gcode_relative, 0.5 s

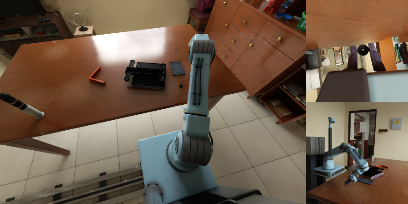R 556 -372 42, -59 -38 -71, 55 -84 -1, 25. Base. Camera 7 168 622, 52 -13 -84, -24 -97 0

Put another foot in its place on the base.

G91 G1 X32.9 Y106.4 Z16.5 A16.9 B-24.1 C-1.3 S0.0
